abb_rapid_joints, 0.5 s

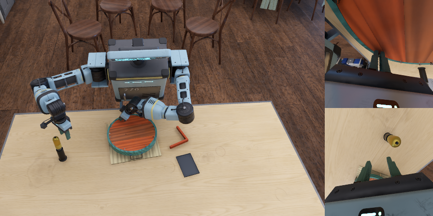R joints 116 71 -70 106 -86 107 -100, 456 -414 247, -1 0 -100, -71 -71 1, 44. L joints 110 4 -102 123 75 -51 5, 212 -127 91, -27 -46 -85, 89 -45 -3, 6. Torso joints 389. Base. Camera 1505 -17 1495, -70 8 -71, 9 100 3
T_ROB_R: MoveAbsJ [115.6,71.4,-70.2,106.1,-85.8,107.2,-100.0], vmax, fine, tool0;
T_ROB_R: g_MoveTo 44.4;
T_ROB_L: MoveAbsJ [110.3,3.9,-102.2,123.1,75.5,-51.4,4.6], vmax, fine, tool0;
T_ROB_L: g_MoveTo 6.0;
Set_torso [388.9];
Set_base [0.0,0.0,0.0];

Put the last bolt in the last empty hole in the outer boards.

T_ROB_L: g_MoveTo 0.0;
Set_base [-0.1,0.2,0.0];
